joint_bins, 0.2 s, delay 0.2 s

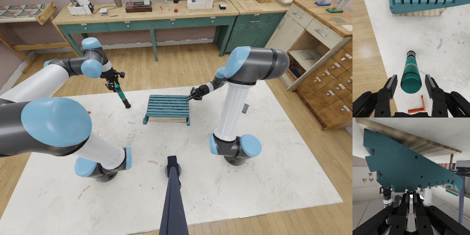R joints -13 32 106 58 35 7, 492 -180 110, -36 93 -11, -93 -37 -3, 6. L joints -5 0 107 107 90 77, 542 328 233, 0 0 -100, -99 14 0, 58. Camera -94 -7 847, 49 -6 -87, -11 -99 0

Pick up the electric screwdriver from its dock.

128 128 128 128 128 128 0 128 129 131 132 128 128 175
